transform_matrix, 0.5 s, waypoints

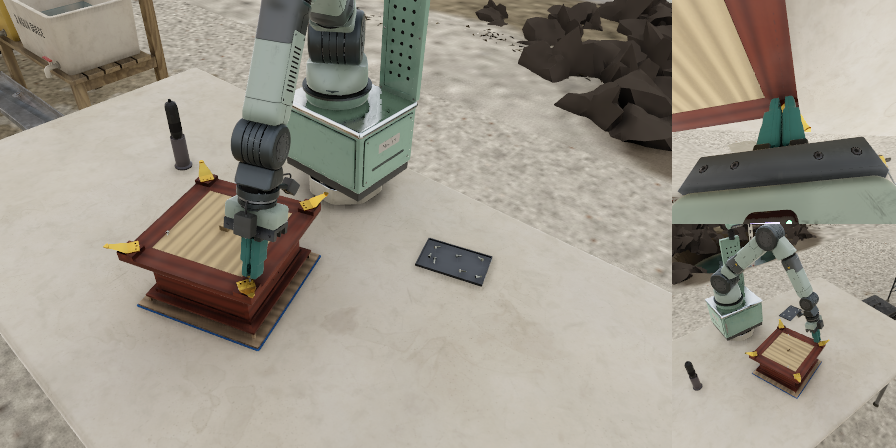R 475 209 931, 29 10 -95, -33 94 0, 6. Camera 862 762 1583, -56 -52 -64, -68 73 0
matrix: -0.899 -0.332 0.285 0.475 -0.317 0.943 0.100 0.209 -0.302 0.000 -0.953 0.931; gripper: 0.006

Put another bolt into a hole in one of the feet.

matrix: -0.899 -0.332 0.285 0.474 -0.317 0.943 0.099 0.210 -0.301 -0.001 -0.953 0.926; gripper: 0.000
